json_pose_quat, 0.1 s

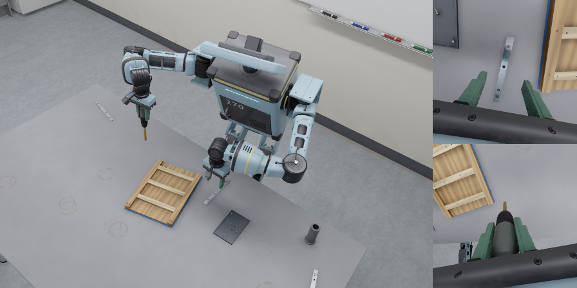R 430 -344 1046, 0 0 -100, 1 -100 0, 31. L 447 40 860, 0 0 -100, -16 -99 0, 59. Base. Camera 1486 517 2212, -65 -30 -70, -48 87 7
{"right": {"position": [0.430, -0.344, 1.046], "rotation": [0.002, -1.000, -0.003, 0.002], "gripper": 0.031}, "left": {"position": [0.447, 0.040, 0.860], "rotation": [0.000, -0.997, 0.079, 0.001], "gripper": 0.059}, "base": [0.000, 0.000, 0.000]}

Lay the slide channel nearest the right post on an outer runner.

{"right": {"position": [0.430, -0.344, 1.047], "rotation": [0.002, -1.000, -0.003, 0.001], "gripper": 0.000}, "left": {"position": [0.444, 0.041, 0.855], "gripper": 0.053}}
